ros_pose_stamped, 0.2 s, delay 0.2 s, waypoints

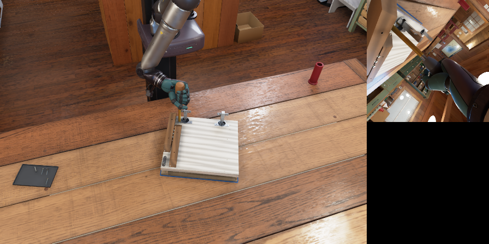R 517 -53 201, 100 -1 -6, -1 97 -23, 0, tips 35 63 103, 20 37 69, 6 35 70, -9 28 70, -21 27 69. Base. Camera 1362 -338 1087, -64 21 -74, 31 95 1
pose: {position: {x: 0.5174, y: -0.0531, z: 0.2008}, orientation: {x: -0.082, y: 0.725, z: -0.082, w: 0.679}}
gripper: {position: 0.0000}
thumb: {thumb_x: 0.0352, thumb_y: 0.0632, thumb_z: 0.1028}
index: {index_x: 0.0198, index_y: 0.0367, index_z: 0.0693}
middle: {middle_x: 0.0055, middle_y: 0.0346, middle_z: 0.0704}
ring: {ring_x: -0.0086, ring_y: 0.0281, ring_z: 0.0698}
little: {little_x: -0.0206, little_y: 0.0273, little_z: 0.0693}
base: {forward: 0.0000, left: 0.0000, turn_left: 0.000}

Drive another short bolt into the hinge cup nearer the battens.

pose: {position: {x: 0.5171, y: -0.0534, z: 0.1973}, orientation: {x: -0.082, y: 0.727, z: -0.081, w: 0.677}}
thumb: {thumb_x: 0.0344, thumb_y: 0.0650, thumb_z: 0.1017}
index: {index_x: 0.0209, index_y: 0.0445, index_z: 0.0573}
middle: {middle_x: 0.0043, middle_y: 0.0423, middle_z: 0.0558}
ring: {ring_x: -0.0106, ring_y: 0.0422, ring_z: 0.0489}
little: {little_x: -0.0236, little_y: 0.0402, little_z: 0.0482}
base: {forward: -0.0003, left: 0.0001, turn_left: 0.000}
